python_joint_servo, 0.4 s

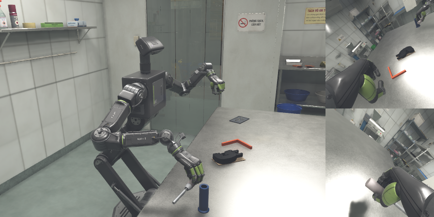R joints -15 64 7 116 32 -54 44, 449 -443 95, 21 -6 -98, 95 -24 21, 24, tips 16 24 124, 21 63 125, 4 63 125, -12 62 121, -28 60 109. L joints 18 62 14 123 89 -83 -6, 402 301 285, 16 -14 -98, -75 63 -21, 4, tips 18 -33 107, 18 -61 108, 6 -43 74, -10 -40 66, -21 -39 60. Torso joints 395. Base. Camera 706 -1468 749, -35 89 -30, 93 36 -2
right.servo_j([-0.254, 1.109, 0.131, 2.024, 0.554, -0.951, 0.762])
right.gripper.move(0.024)
right.move_thumb(0.016, 0.024, 0.124)
right.move_index(0.021, 0.063, 0.125)
right.move_middle(0.004, 0.063, 0.125)
right.move_ring(-0.012, 0.062, 0.121)
right.move_little(-0.028, 0.060, 0.109)
left.servo_j([0.312, 1.080, 0.248, 2.151, 1.552, -1.450, -0.112])
left.gripper.move(0.004)
left.move_thumb(0.018, -0.033, 0.107)
left.move_index(0.018, -0.061, 0.108)
left.move_middle(0.006, -0.043, 0.074)
left.move_ring(-0.010, -0.040, 0.066)
left.move_little(-0.021, -0.039, 0.060)
torso.move(0.395)
base.move(0.000, 0.000, 0.000)

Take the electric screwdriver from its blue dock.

right.servo_j([-0.253, 1.211, 0.247, 2.085, 0.699, -1.052, 0.759])
right.gripper.move(0.009)
right.move_thumb(0.017, 0.059, 0.111)
right.move_index(0.020, 0.043, 0.118)
right.move_middle(0.004, 0.054, 0.121)
right.move_ring(-0.012, 0.059, 0.121)
left.servo_j([0.314, 1.081, 0.248, 2.151, 1.553, -1.451, -0.111])
left.move_index(0.018, -0.060, 0.107)
left.move_middle(0.006, -0.044, 0.074)
left.move_little(-0.021, -0.039, 0.059)
